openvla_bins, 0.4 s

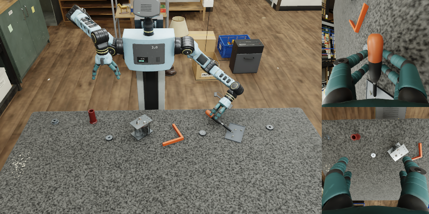R -291 -170 1416, 1 77 64, 100 -2 1, 112, tips 19 -66 131, 19 66 131, -19 66 131, -19 -66 131. L 328 57 1639, -63 77 5, 24 14 96, 24, tips 19 20 130, 19 -20 130, -19 -20 130, -19 20 130. Base. Camera 1146, 0 -77 -63

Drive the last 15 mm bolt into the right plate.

128 128 128 128 128 128 255 128 128 128 128 128 128 128 128 128 128 128 128 124 124 130 128 128 128 22 128 128 128 128 128 128 128 128 128 128 128 128 128 128 128
